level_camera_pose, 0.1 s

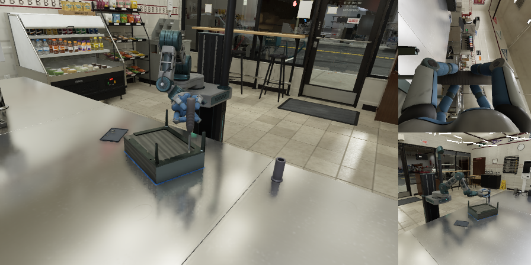R -16 345 937, 26 -1 -97, -68 -71 -17, 45, tips 0 -33 155, 31 0 154, 0 31 154, -31 0 154. Base. Camera 1358, 2 41 91, 100 -5 0
R496586484526499403432429483045t500500500i500500500m500500500r500500500 B500500500

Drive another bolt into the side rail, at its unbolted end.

R496587484526499403432429483030t501510496i471510485m510471484r518511492
